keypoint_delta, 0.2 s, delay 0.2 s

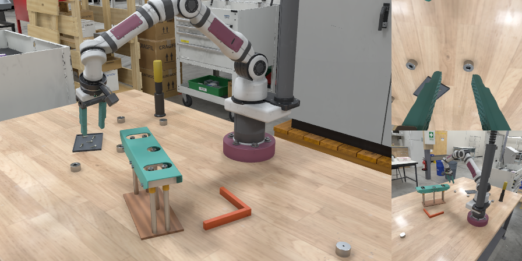R -296 438 1157, -17 92 34, -76 10 -64, 44. Camera 600, -1 36 93, 100 2 0

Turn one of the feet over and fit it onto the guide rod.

R442568524507497503489488528
